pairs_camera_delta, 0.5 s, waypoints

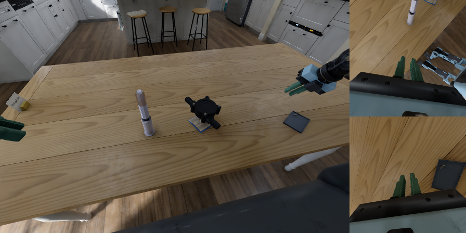R 514 -112 587, -16 27 95, 82 57 -3, 14. L -304 27 249, 32 37 88, 67 57 -48, 15. Base. Head -12 50. Camera 1258, 0 -64 -77

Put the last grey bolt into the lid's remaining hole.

R: position x=+66 y=+59 z=+19 rotation rx=-11.6 ry=+23.9 rz=+25.3 | L: position x=+0 y=+0 z=+0 | base forward=+0 left=+0 turn_left=+0.0
